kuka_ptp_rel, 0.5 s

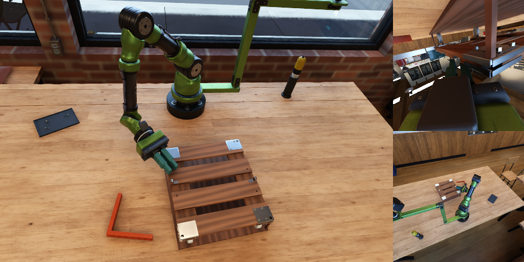R joints 53 39 8 131 69 85 -14, 383 -87 96, 79 58 -21, -60 80 0, 14. Camera 837 -120 778, -66 14 -74, 12 99 8

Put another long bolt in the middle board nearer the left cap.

PTP_REL {A1 -1.66, A2 -5.19, A3 -4.73, A4 -2.83, A5 -8.30, A6 2.06, A7 7.98}
